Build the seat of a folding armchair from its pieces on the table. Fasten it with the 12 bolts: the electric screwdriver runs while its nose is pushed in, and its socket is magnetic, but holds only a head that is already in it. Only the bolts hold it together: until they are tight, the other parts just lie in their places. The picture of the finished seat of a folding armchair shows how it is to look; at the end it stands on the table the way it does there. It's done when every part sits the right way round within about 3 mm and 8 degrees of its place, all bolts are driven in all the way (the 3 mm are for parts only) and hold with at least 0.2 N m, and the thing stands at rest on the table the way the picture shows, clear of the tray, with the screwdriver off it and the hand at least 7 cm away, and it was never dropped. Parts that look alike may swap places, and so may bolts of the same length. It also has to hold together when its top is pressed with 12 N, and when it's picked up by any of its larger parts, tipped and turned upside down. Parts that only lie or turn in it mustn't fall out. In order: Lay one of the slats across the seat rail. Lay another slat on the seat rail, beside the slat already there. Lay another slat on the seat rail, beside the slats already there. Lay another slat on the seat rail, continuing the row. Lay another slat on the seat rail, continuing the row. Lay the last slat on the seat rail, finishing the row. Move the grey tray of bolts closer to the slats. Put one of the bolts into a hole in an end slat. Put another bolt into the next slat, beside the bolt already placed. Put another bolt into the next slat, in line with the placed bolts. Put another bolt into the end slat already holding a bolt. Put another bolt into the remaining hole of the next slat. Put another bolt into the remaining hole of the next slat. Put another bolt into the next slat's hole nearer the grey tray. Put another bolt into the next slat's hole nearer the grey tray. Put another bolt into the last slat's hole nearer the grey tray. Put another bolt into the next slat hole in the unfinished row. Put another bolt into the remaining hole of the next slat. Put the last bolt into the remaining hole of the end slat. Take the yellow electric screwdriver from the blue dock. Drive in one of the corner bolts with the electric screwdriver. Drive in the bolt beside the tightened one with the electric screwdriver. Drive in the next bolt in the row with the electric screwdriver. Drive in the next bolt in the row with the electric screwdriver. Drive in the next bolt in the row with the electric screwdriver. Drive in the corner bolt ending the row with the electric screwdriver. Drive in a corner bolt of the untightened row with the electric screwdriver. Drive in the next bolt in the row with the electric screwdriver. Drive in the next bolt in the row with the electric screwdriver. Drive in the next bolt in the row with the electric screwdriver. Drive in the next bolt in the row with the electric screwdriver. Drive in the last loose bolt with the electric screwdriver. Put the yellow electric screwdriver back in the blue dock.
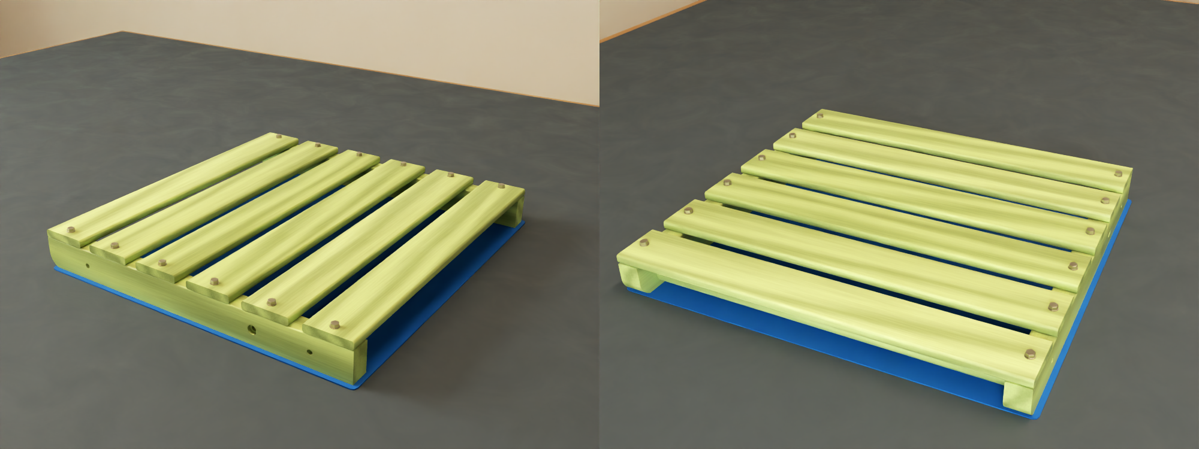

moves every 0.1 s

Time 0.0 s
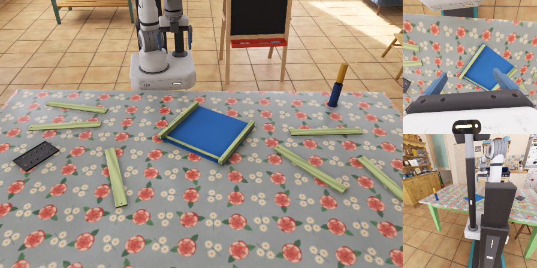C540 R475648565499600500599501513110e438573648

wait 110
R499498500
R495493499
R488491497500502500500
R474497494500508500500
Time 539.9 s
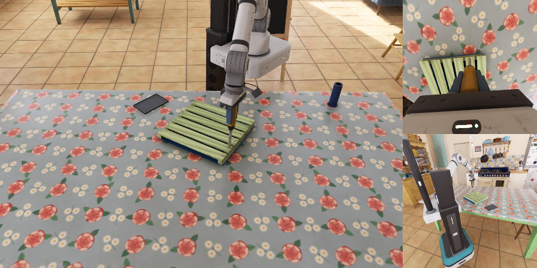C540 R529684490499600500447499415028e550579568

hold
hold
hold
R501506500
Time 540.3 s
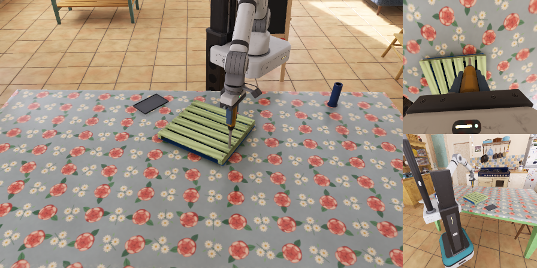C540 R529684490499600500447500415028e550580568

hold
hold
R500506500
hold
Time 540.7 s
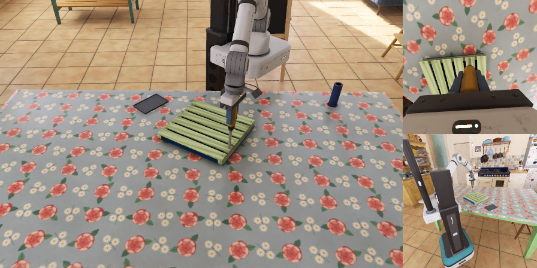C540 R529684490499600500447500415028e550580568

R500507500
hold
R501506500
hold
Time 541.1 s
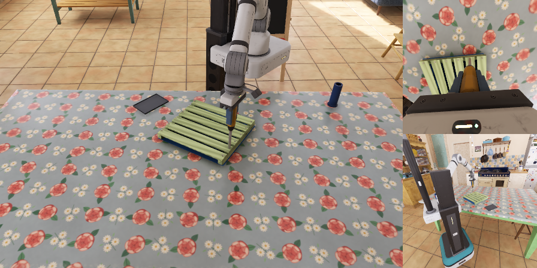C540 R529684490499600500447500415028e550580568

hold
R500506500
hold
R500506500
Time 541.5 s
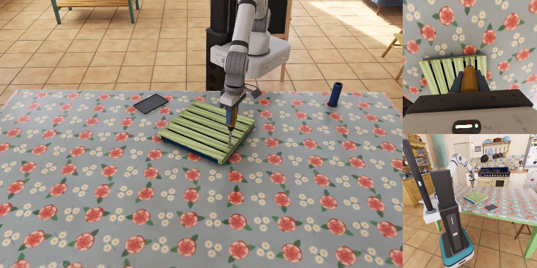C540 R529684490499600500447500415028e550580568

hold
R501507500
hold
hold
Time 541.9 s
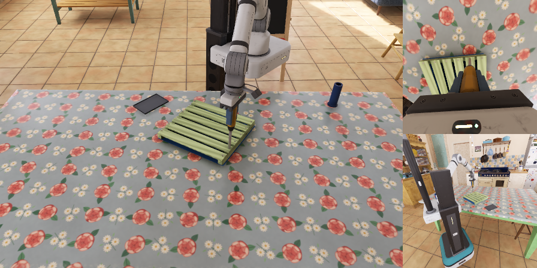C540 R529684490499600500447500415028e550580568

hold
hold
hold
hold
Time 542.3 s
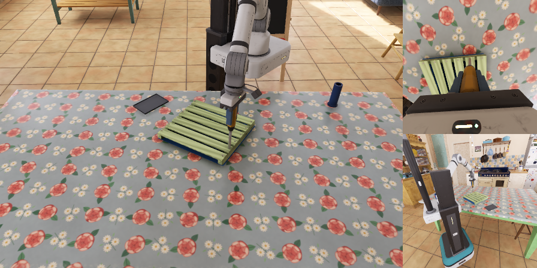C540 R529685490499600500447500415028e550580568

hold
hold
R500506500
hold
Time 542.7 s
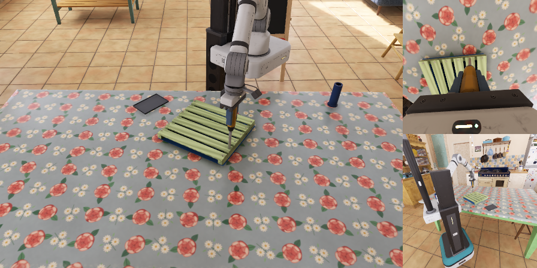C540 R529685490499600500447500415028e550580568

R500507500
hold
hold
R501507500
